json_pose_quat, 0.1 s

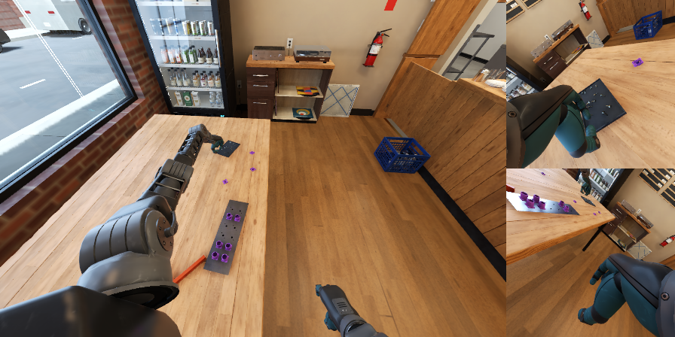R 407 70 56, 4 -1 -100, 25 97 0, 33, tips 15 14 124, 15 80 125, 7 43 74, -10 40 66. L 275 932 28, 1 1 -100, -73 -68 -2, 5, tips 18 -32 105, 18 -61 107, 6 -43 72, -10 -40 65. Base. Head 70 45. Camera 188 76 712, 24 66 -71, 94 -35 0
{"right": {"position": [0.407, 0.070, 0.056], "rotation": [0.019, 0.125, 0.992, -0.003], "gripper": 0.033, "thumb": [0.015, 0.014, 0.124], "index": [0.015, 0.080, 0.125], "middle": [0.007, 0.043, 0.074], "ring": [-0.010, 0.040, 0.066]}, "left": {"position": [0.275, 0.932, 0.028], "rotation": [0.008, -0.917, 0.399, -0.003], "gripper": 0.005, "thumb": [0.018, -0.032, 0.105], "index": [0.018, -0.061, 0.107], "middle": [0.006, -0.043, 0.072], "ring": [-0.010, -0.040, 0.065]}, "base": [0.000, 0.000, 0.000], "head": [1.218, 0.789]}

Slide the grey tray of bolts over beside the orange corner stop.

{"left": {"gripper": 0.009, "thumb": [0.018, -0.029, 0.106], "index": [0.018, -0.065, 0.108], "middle": [0.006, -0.043, 0.074], "ring": [-0.010, -0.040, 0.066]}, "head": [1.217, 0.790]}
